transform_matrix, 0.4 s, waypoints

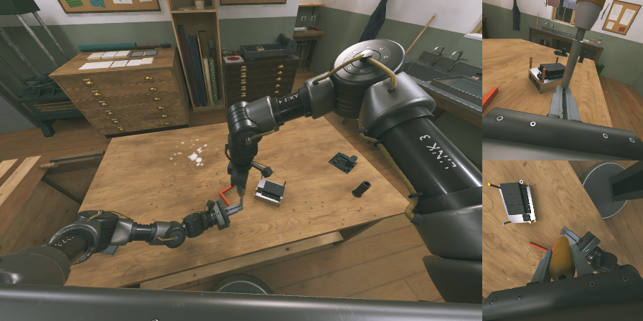R 457 13 287, 1 1 -100, -98 19 -1, 35. L 455 20 112, 47 -87 -15, -88 -48 0, 4. Base. Camera 129 3 798, 66 2 -75, 3 -100 0
right matrix: -0.187 -0.982 0.009 0.457 -0.982 0.188 0.009 0.013 -0.011 -0.007 -1.000 0.287; gripper: 0.035
left matrix: 0.075 -0.879 0.470 0.455 -0.134 -0.476 -0.869 0.020 0.988 0.003 -0.153 0.112; gripper: 0.004
base: 0.000 0.000 0.000

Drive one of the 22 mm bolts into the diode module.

right matrix: 0.233 -0.972 0.003 0.456 -0.972 -0.233 0.011 0.012 -0.010 -0.005 -1.000 0.289; gripper: 0.000
left matrix: 0.076 -0.880 0.470 0.455 -0.134 -0.476 -0.869 0.019 0.988 0.003 -0.154 0.112; gripper: 0.000
